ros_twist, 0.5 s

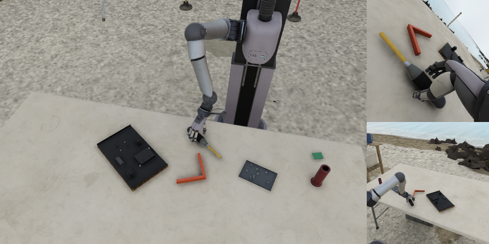R 507 -220 29, 5 8 -100, 86 -52 0, 57, tips 13 5 105, 18 74 105, 3 77 106, -10 74 102. Base. Camera 1356 -99 1125, -64 -15 -76, -22 98 -1

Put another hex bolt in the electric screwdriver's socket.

twist: {linear: {x: -0.005, y: 0.002, z: 0.059}, angular: {x: -0.13, y: 0.08, z: 0.02}}
gripper: {position: 0.060}
thumb: {thumb_x: 0.000, thumb_y: 0.000, thumb_z: 0.000}
index: {index_x: 0.000, index_y: 0.000, index_z: 0.000}
middle: {middle_x: 0.000, middle_y: -0.003, middle_z: 0.000}
ring: {ring_x: 0.000, ring_y: 0.000, ring_z: 0.000}
cmd_vel: {linear: {x: 0.000, y: 0.000}, angular: {z: 0.000}}
